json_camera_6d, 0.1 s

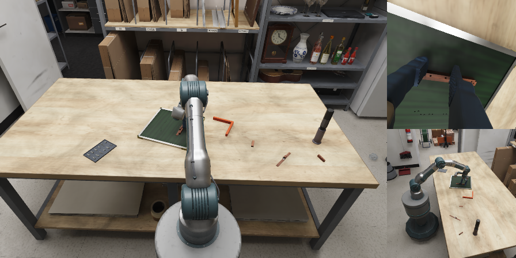R -47 -19 1436, -8 89 45, -31 41 -86, 44. Base. Camera 926, 1 -77 -63
{"arm": {"position": [-0.047, -0.019, 1.436], "rotation": [0.947, 0.207, -0.247, -0.313, 0.409, -0.857], "gripper": 0.044}, "base": [0.000, 0.000, 0.000]}

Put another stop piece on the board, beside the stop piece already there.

{"arm": {"position": [-0.047, -0.019, 1.437], "rotation": [0.945, 0.209, -0.250, -0.317, 0.408, -0.856], "gripper": 0.059}, "base": [0.000, 0.000, 0.000]}
